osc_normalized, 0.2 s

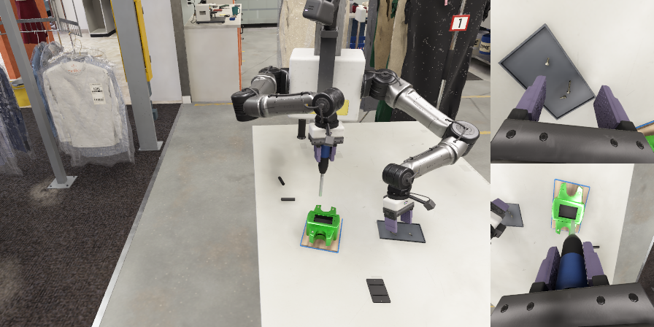R 584 9 314, 5 1 -100, 27 -96 0, 31. L 555 276 58, 16 16 -97, 72 -70 0, 69. Base. Camera 1611 -19 878, -84 -18 -50, -20 98 -3

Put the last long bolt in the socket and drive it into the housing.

[0.000, 0.000, 0.000, 0.000, 0.000, 0.000, 1.00, 0.001, -0.005, -0.116, 0.024, -0.014, 0.023, -0.34, 0.000, 0.000, 0.000]
